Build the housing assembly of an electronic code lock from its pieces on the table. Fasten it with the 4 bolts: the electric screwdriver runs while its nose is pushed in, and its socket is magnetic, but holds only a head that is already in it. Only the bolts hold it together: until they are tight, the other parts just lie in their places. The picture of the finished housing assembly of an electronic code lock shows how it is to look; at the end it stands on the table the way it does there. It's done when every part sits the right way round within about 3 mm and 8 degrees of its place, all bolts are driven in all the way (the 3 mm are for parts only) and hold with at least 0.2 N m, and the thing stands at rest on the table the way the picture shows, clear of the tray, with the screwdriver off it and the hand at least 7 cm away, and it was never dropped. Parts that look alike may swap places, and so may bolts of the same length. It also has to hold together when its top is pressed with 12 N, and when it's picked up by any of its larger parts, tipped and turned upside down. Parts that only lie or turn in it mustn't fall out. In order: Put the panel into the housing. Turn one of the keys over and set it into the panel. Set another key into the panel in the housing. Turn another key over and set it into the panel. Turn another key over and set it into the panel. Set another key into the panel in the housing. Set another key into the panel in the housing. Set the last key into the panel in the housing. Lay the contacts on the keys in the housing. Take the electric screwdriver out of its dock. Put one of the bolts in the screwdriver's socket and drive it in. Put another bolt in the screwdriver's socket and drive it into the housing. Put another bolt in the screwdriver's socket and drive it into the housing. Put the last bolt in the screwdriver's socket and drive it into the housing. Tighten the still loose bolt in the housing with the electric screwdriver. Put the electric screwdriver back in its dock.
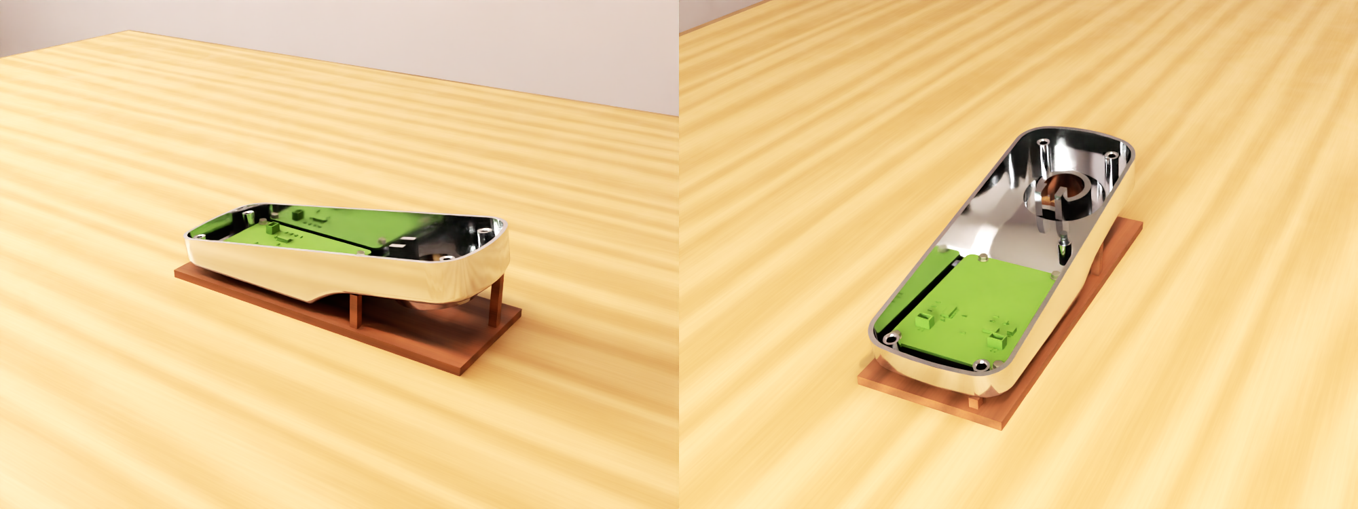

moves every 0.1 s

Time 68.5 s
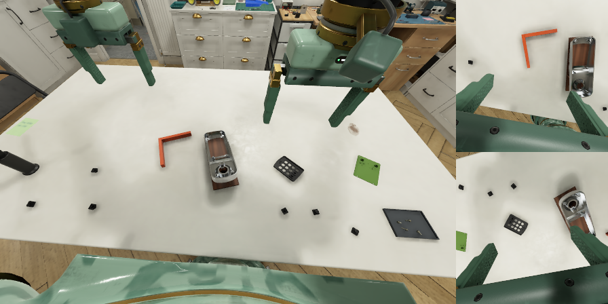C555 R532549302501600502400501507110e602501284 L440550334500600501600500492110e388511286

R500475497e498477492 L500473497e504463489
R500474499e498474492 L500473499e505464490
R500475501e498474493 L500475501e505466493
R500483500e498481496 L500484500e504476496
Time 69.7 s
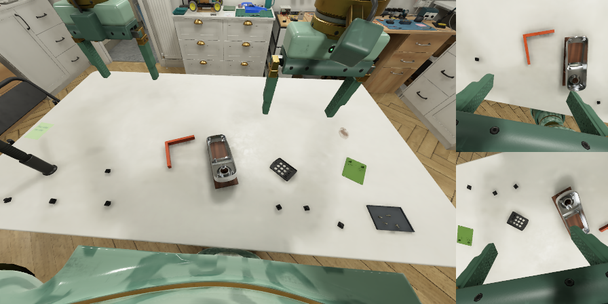C555 R532549308501600502400501507110e601501286 L440549340500600502600500492110e391505288

hold
hold
hold
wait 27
B500501500
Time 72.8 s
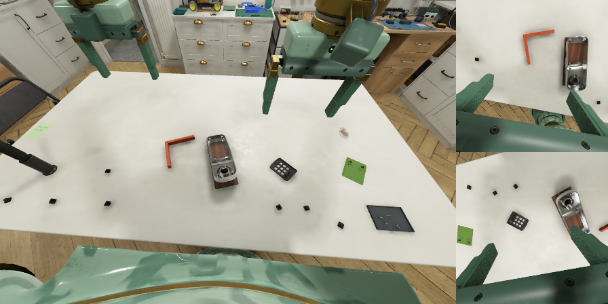C555 R532549308501600502400501507110e601501286 L440549340500600502600500492110e391505288

B500508500
B500521500
B500532500
B501537500
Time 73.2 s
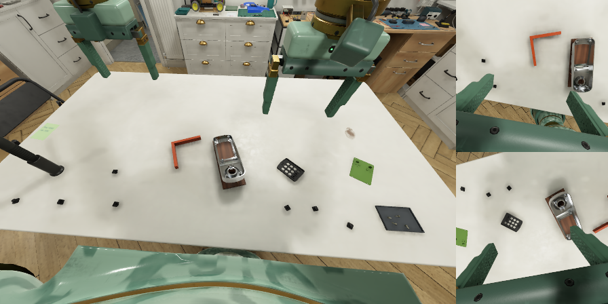C555 R533549308501600502400501507110e603501286 L440549340500600502600500492110e393505288

B501534500
B500523500
hold
hold
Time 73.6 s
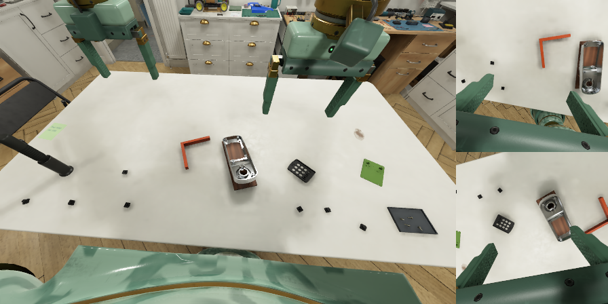C555 R533549308501600502400501507110e601501286 L440549340501600502600500492110e391505288

hold
hold
hold
hold
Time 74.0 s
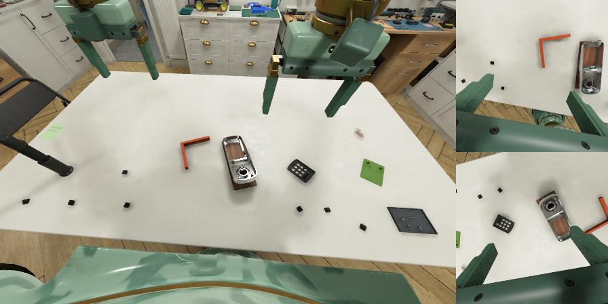C555 R533549308501600502400501507110e601501286 L440549340500600502600500492110e391505288

hold
hold
hold
hold
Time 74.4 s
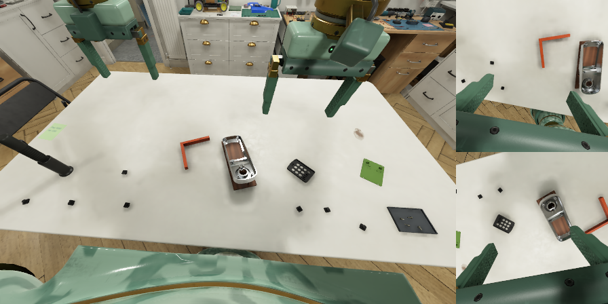C555 R532549308501600502400501507110e601501286 L440549340500600502600500492110e391505288

hold
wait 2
R498500499500500501500
R496500497499500503500
R493501495497499505500e501502501
